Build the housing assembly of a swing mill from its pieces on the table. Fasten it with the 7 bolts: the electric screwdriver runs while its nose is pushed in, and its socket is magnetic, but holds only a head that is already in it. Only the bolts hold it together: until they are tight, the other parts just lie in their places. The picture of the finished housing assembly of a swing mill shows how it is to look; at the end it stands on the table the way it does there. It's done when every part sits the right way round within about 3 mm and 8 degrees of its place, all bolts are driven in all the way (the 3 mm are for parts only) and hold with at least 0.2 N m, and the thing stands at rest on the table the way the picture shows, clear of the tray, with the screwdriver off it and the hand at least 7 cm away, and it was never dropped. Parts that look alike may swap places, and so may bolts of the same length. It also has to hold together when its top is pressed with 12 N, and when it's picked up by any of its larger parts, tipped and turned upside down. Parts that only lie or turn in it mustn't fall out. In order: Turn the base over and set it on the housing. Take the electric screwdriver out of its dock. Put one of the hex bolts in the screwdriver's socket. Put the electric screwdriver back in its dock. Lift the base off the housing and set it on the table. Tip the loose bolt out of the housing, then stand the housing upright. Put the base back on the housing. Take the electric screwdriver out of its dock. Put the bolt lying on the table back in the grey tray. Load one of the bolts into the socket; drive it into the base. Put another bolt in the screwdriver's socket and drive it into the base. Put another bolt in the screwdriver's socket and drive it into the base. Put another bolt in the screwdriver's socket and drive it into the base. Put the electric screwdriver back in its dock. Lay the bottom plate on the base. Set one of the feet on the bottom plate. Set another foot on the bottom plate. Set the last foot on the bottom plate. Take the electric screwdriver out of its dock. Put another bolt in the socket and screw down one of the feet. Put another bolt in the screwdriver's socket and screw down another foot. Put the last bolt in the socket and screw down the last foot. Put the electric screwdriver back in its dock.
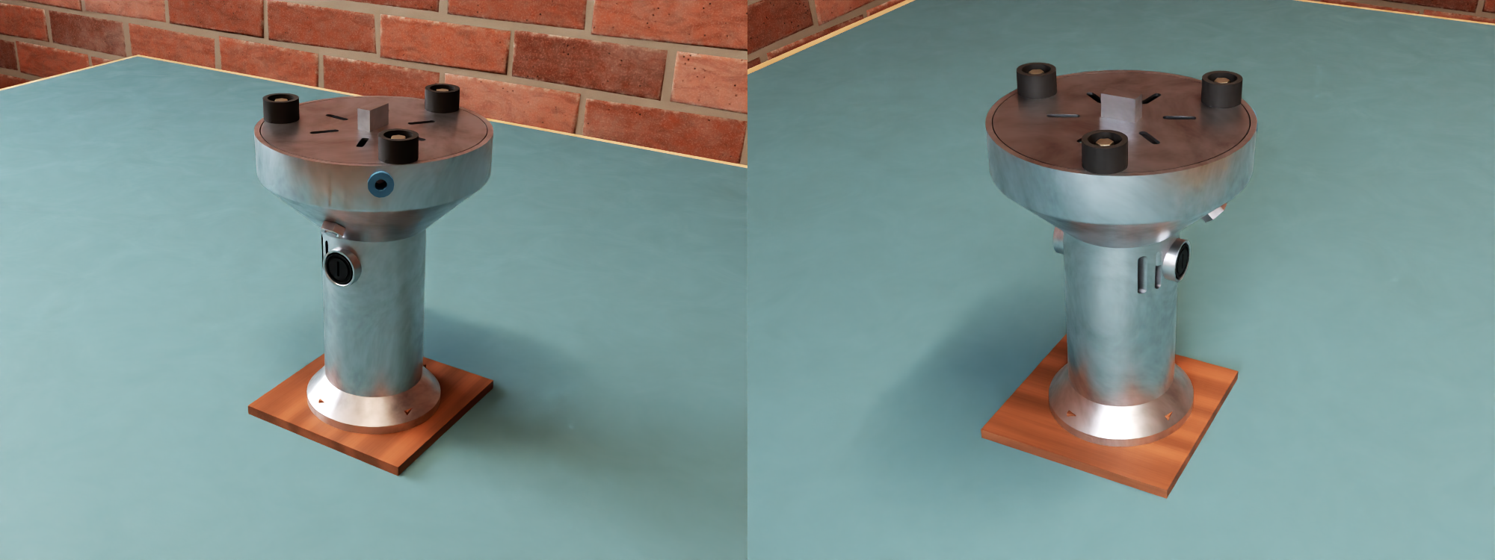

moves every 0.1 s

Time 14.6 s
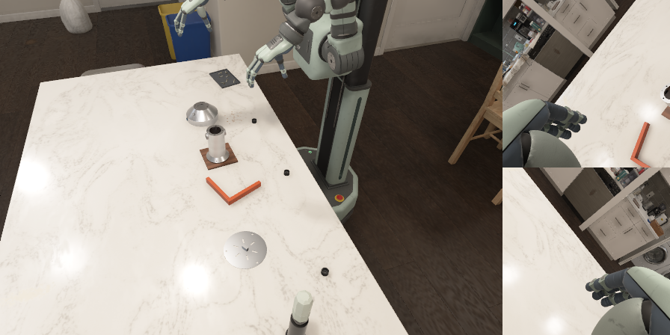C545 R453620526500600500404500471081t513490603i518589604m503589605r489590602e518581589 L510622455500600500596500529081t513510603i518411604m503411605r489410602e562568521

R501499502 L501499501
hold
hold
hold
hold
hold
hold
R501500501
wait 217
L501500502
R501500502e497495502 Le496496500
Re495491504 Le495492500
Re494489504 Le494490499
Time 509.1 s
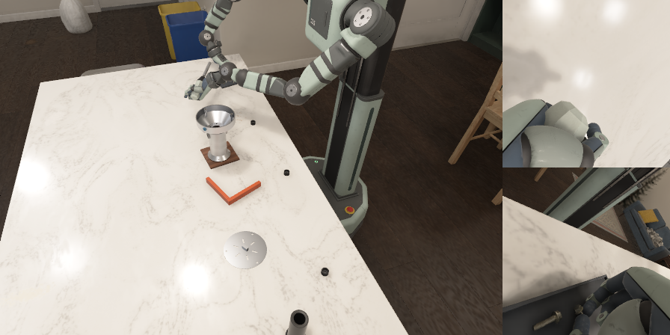C545 R470716619500600493582496443000t515534589i516547590m506537557r492534551e484618622 L432687543400493502507401491000t530450588i517470566m504472563r493476559e539661501

R502500500m500500497r500500498
Rr500501498
Ri501496499m500500498r500501498
Rm500501498
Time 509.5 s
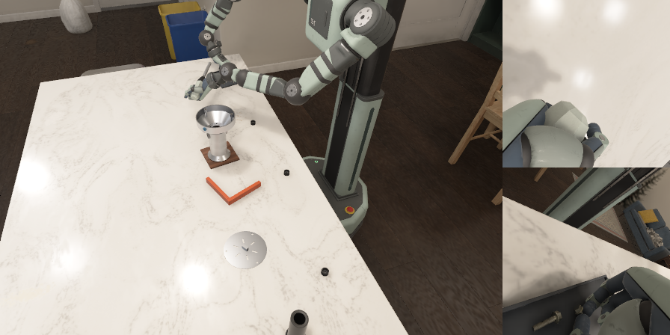C545 R470716619500600493582496443000t515535589i516547590m506537554r492535548e484618622 L432687543400493502507401491000t530450588i517470566m504472563r493476559e539661501

Rr500501499
Rt501504498r500501499
Ri500496498
hold
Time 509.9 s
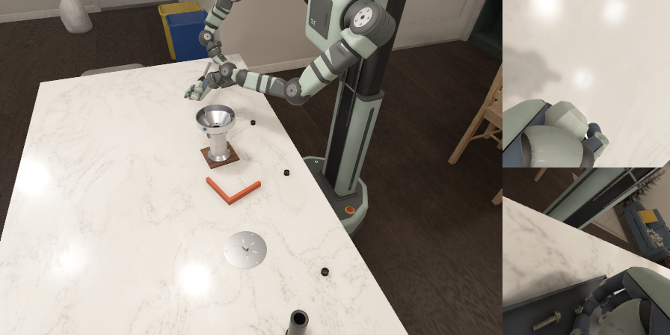C545 R470716619501600493582496443000t515535589i516546590m506538553r492536547e484618622 L432687543400493502507401491000t530450588i517470566m504472563r493476559e539661501

hold
hold
Re501507499
R502499500t500507497i501493497
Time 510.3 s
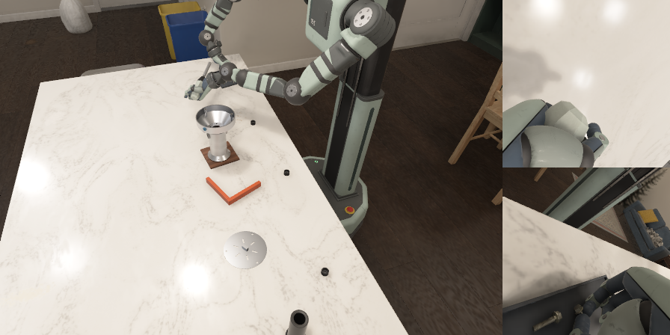C545 R470716619500600493582496443000t515535589i516546590m506538553r492536547e484619622 L432687543400493502507401491000t530450588i517470566m504472563r493476559e539661501

R502496500t501509495i502491495
R502493499
R502491498t502508496i502491495
R502491498t502509496
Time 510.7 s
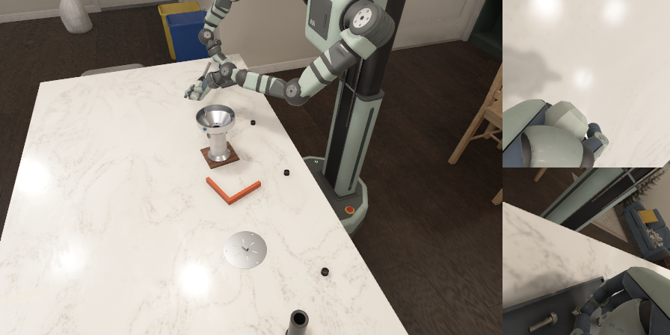C545 R470715619500600493582496443000t515535589i516546590m506538553r492536547e483617620 L432687543400493502507401491000t530450588i517470566m504472563r493476559e539662501

Rt502509495
Ri502491494 Lm501493478
Ri502490494
hold
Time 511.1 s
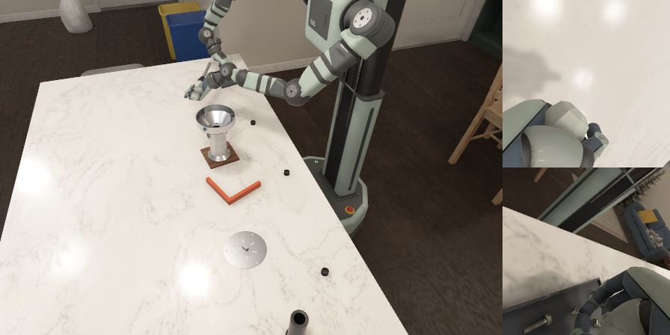C545 R470713619500600493582496443000t515535589i516546591m506538553r492536547e483616620 L432687543400493502507401491000t530450588i517470566m505472563r493476559e539662501

hold
hold
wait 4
Li501494477
R502496499
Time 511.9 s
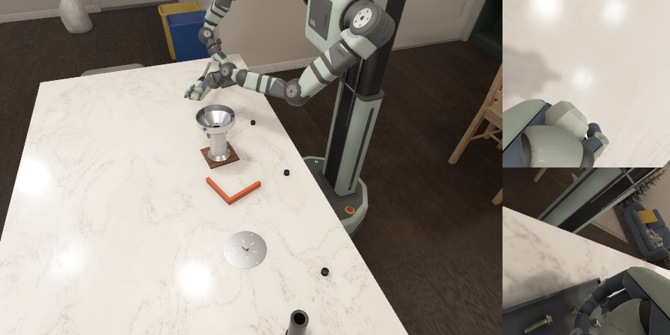C545 R470713619500600493582496443000t515535589i516546591m506538553r492536547e483616620 L432687543400493502507401491000t530450588i517470566m505472563r493476559e539662501

R503488499
R502481498500503500500
R499481496500512500500 Li500494477
R498484494500521500500 Lr499490478
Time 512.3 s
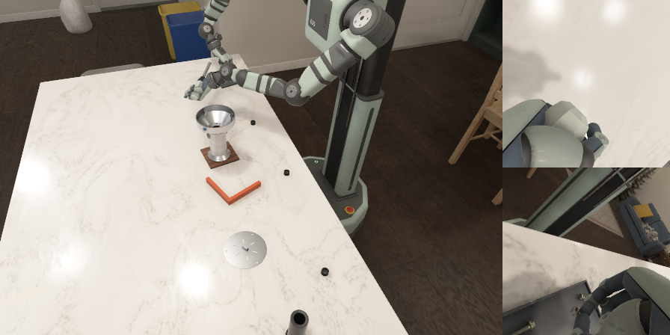C545 R469707618500600493577496436000t515535589i516546591m506538553r492536547e483609620 L432687543400493502507401491000t530450588i517470566m505472563r493476559e539662501

R498485493500526500500
R497484492500527500500
R497484491500528500500
R498485491500529500500
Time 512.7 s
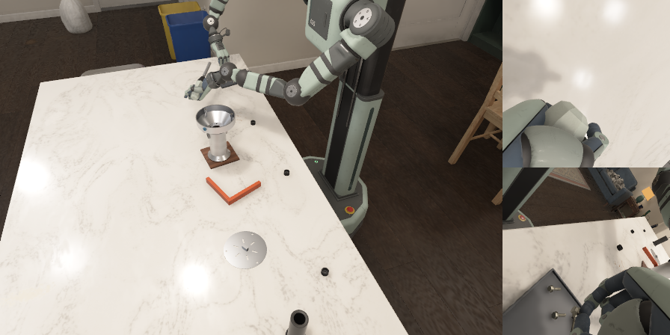C545 R467701616498600494550496413000t515535589i516546591m506538553r492536547e484599623 L432687543400493502507401491000t530450588i517470566m505472563r492476559e539662501

R498485492500529500500 Li499494477
R497484492500529500500
R497484491500529500500 Lm500493478
R497485491500529500500
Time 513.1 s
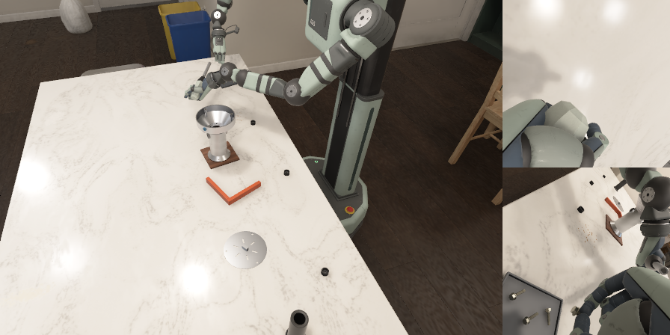C545 R465694612495600496501496400000t515535589i516546591m506538553r492536547e487588625 L432687543400493502507401491000t530450588i516470566m505472563r492476559e539662501

R497485491500528501500
R497485491501528501500
R497485491501529500500 Li500494477
R497485492500528500500
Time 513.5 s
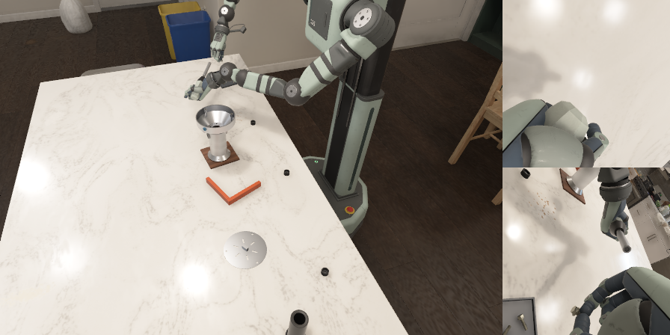C545 R463688608494600499457497410000t515535589i516546591m506538553r492536547e490578624 L432687543400493502507401491000t530450588i516470566m504472563r492476559e539662501

R497485492500528500500
R496485492500528500500 Lr500490478
R496484492500528501500
R497485491500529500500
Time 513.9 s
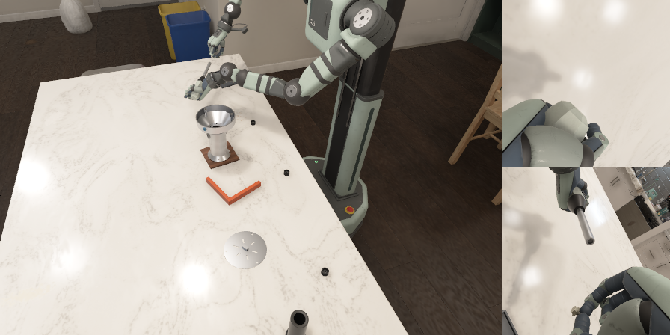C545 R461683605494600501427497432000t515535589i516545591m506538553r492536547e493569619 L432687543400493502507401491000t530450588i516470566m504472563r493476559e539662501

R497485491500529500500
R496486492500527500500
R496487493500524500500
R497488493500521501500
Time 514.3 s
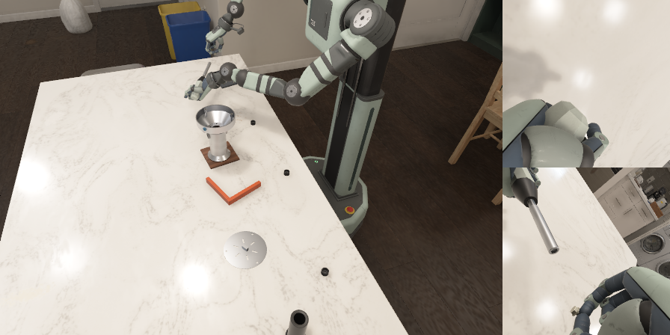C545 R459676602496600504404497472000t515535589i516545591m506538553r492536547e496561605 L432687543400493502507401491000t530450588i516470566m504472563r493476559e539662501

R499491494500518500500
R499493496500515500500t502509495
R499494497500511500500
R500495498500507500500
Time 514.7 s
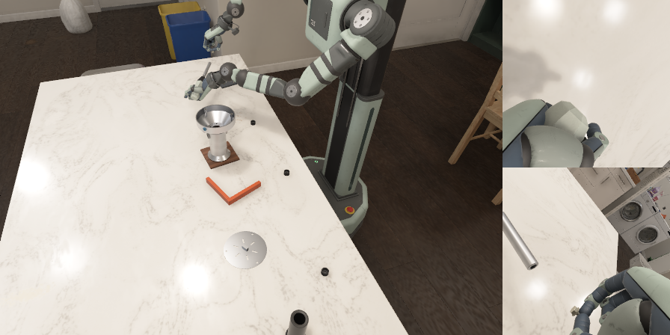C545 R458673600496600505400497493000t515535589i516545591m506538553r492536547e499558591 L432687543400493502507401491000t530450588i516470566m504472563r493476559e539662501

R501497499501504500500
hold
R501500499500500500500
R501499499
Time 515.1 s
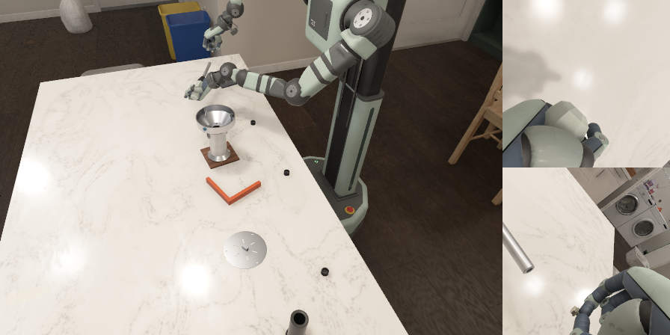C545 R458673600497600506400497498000t515535590i516545591m506538553r492536547e500558588 L432687543400493502507401491000t530450588i516470566m504472563r493476559e539662501

hold
R502499500
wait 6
Li501494477m501492478
hold
hold
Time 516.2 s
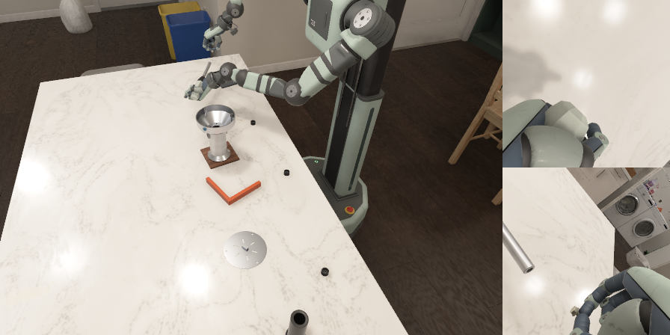C545 R458673600497600505400497498000t515535590i516545591m506538553r492536547e500558589 L432687543400493502507401491000t530450588i517470566m505472563r493476559e539662501

Ri502491493
Li500494477
hold
R502500497500502500500i502491494 L502499500501501498500
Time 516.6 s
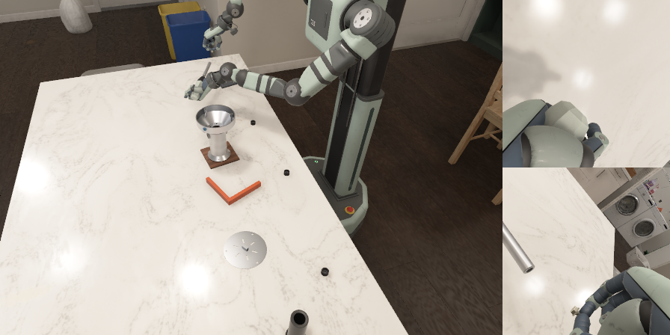C545 R458673600497600505400497499000t515535590i516545591m506538553r492536547e500558589 L432687543400493502507401491000t530450588i517470566m505472563r493476559e539662501

R502502492500505500500 L502501500501501496500
R501505486500507500500 L502503500500502494500r499490478
R501508482500509500500 L501504500500502492500
R501508481500510500500 L501504500500502491500
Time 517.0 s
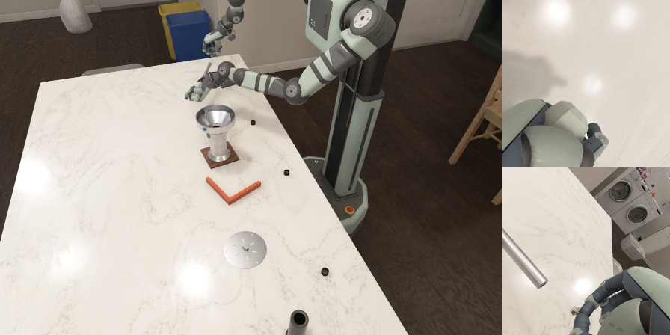C545 R458676593498600506401497511000t515535590i516545591m506538553r492536547e501561578 L432690543400502505497400491000t530450588i517470566m505472563r493476559e538661502

R501506484500509501500e502510475 L501503501501502492500i499494477
R501504487500506501500e499507488 L502502501501502494500
R500503491e497504498 L502501501500501495500t498489495
R500501494 L502501501500501496500m500492478
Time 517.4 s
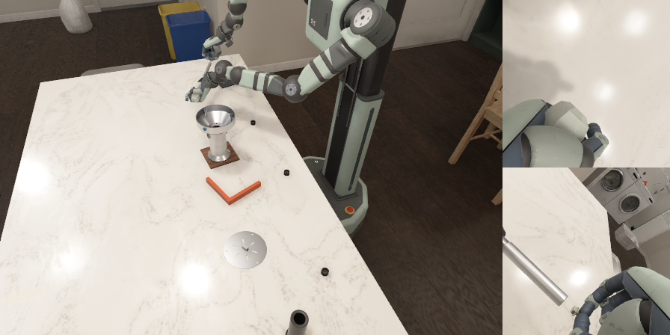C545 R457678589498600506402497518000t515535590i516545591m506538553r492536547e501564572 L432691544401510507489401491000t530451588i516470566m505472563r492476559e537660503

hold
Li500494477
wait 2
Lt498488493
Lr500490478
Rt503509495
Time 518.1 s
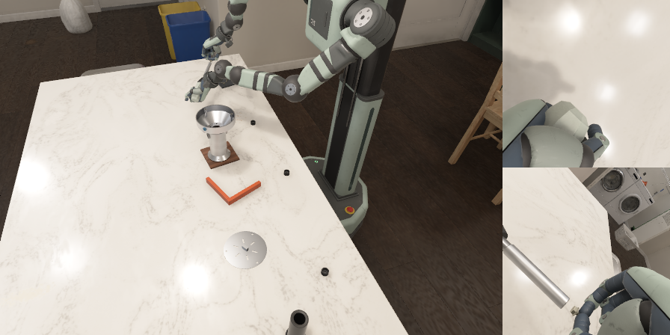C545 R457678588497600506402496518000t515535590i516545591m506538553r492536547e501564572 L432692544401511507488401491000t530451589i516470566m504472563r492476559e537660504

hold
Lt498488493
hold
hold
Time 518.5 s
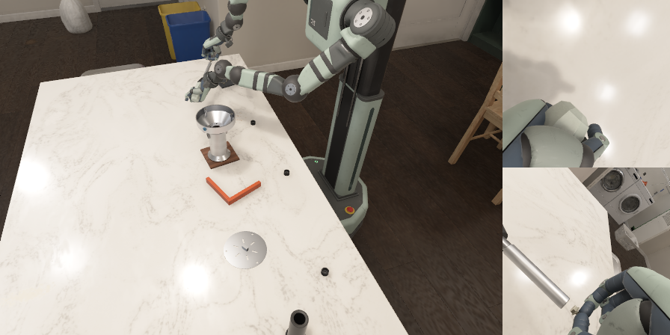C545 R457678588497600506402496518000t516535590i516545591m506538553r492536547e501564572 L432692544401511507488401491000t530451589i516470566m504472563r493476559e537660504

hold
hold
Rt501509495
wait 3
Lt498488492
hold
hold
Lm501492478
hold
Lt499489494
Li501494477
hold
Lt498489494
hold
R501500499500499500500 Li500494477
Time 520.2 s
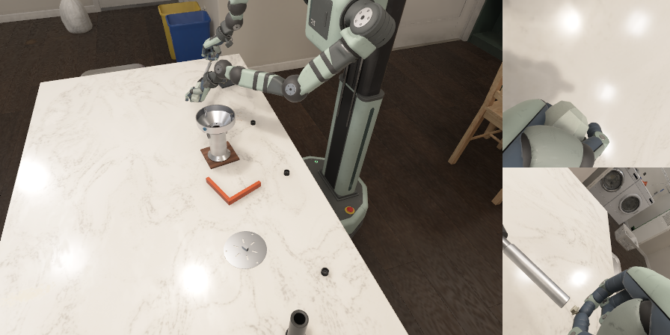C545 R457678588498600506402497518000t516535590i516545591m506538553r492536547e501564572 L432692544401511507488401491000t531451588i517470566m505472563r493476559e537660504

R501501497498494500500
R501501495496490500500 Lm500492478
R501501496497493500500
R501500497
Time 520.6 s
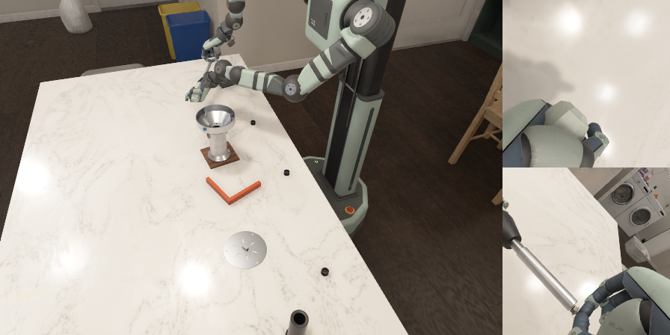C545 R457679587497600502400497508000t516535590i516545591m506538553r492536547e499564576 L432692544401511507488401491000t531451588i517470566m505472563r493476559e537660504

R500500497i502490493
R500500497
R500501499 Li499494477
hold
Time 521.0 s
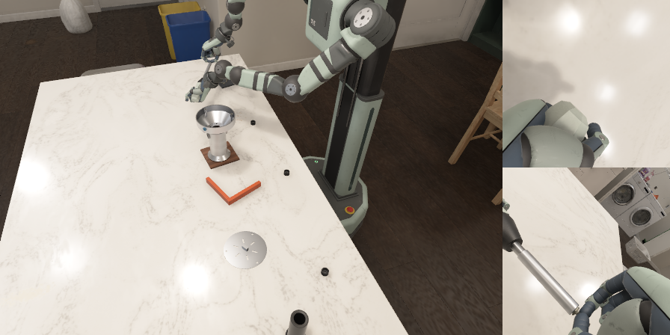C545 R456679586497600502400497508000t516535590i516545591m506538553r492536547e499564576 L432692544401511507488401491000t530451588i517470566m505472563r493476559e537660504

R501500501501502498500
R501500501502503496500
R501500500505503502500e502505488
R502499500508503509500e502512478
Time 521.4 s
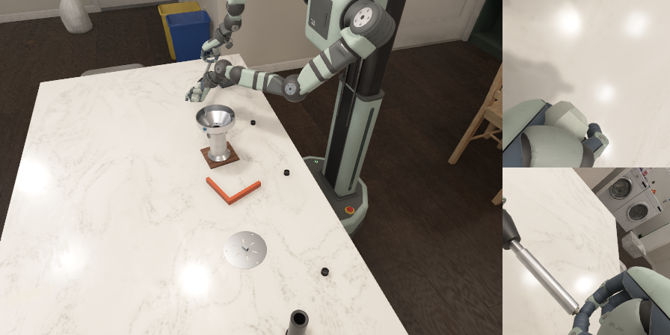C545 R456680586498600505401498511000t516535590i516545591m506538553r492536547e499565574 L432692544401511507488401491000t530451588i516470566m505472563r493476559e537660504

R503498499509503511500e502516475
R503498498508503509500e501514482 Li500494477
R502498498505505500500e497501504
R501498500501507489500
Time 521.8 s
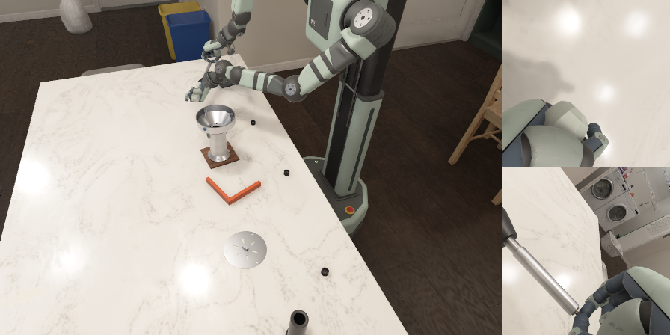C545 R456679586493598517402490517000t516535590i516545591m506538553r492536547e500568568 L432691544401511507489401491000t530451588i516470566m505472563r493476559e537660504

R501498501497506484500
R501499501496504485500 Lr499490479
R501500500499501496500
R501500499502498508500
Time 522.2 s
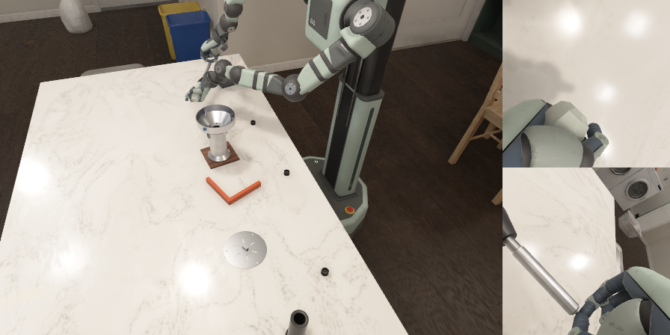C545 R457679586505599514402502522000t516535590i516545591m506538553r492536547e499564576 L432692544401511507488401491000t530451588i516470566m504472563r492476559e537660504

R502499498503497508500
Rt500509495
hold
hold
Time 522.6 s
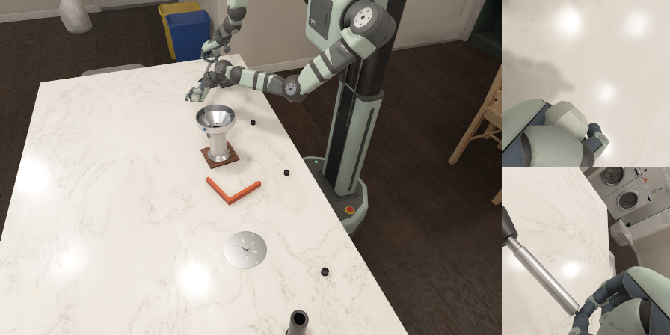C545 R457679586500599516402497519000t516535590i516545591m506538553r492536547e499565573 L432692544401511507488401491000t530451588i516470566m504472563r492476559e537660504

hold
hold
hold
Li501494477
hold
